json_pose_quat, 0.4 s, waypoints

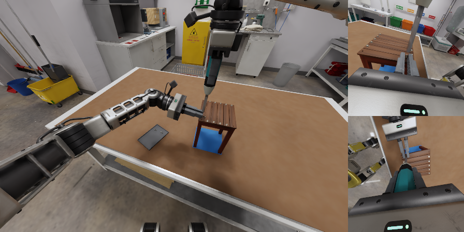R 460 -116 369, -1 1 -100, 96 -27 -1, 34. L 464 -104 211, -29 -94 -17, -95 30 0, 8. Base. Head 0 44. Camera 122 0 530, 72 0 -70, 0 -100 0
{"right": {"position": [0.460, -0.116, 0.369], "rotation": [0.005, -0.798, -0.603, 0.001], "gripper": 0.034}, "left": {"position": [0.464, -0.104, 0.211], "rotation": [0.517, 0.454, -0.617, 0.382], "gripper": 0.008}, "base": [0.000, 0.000, 0.000], "head": [-0.001, 0.770]}

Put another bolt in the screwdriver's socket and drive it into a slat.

{"right": {"position": [0.456, -0.126, 0.382], "gripper": 0.001}, "left": {"position": [0.464, -0.104, 0.209], "rotation": [0.515, 0.456, -0.619, 0.380], "gripper": 0.009}}
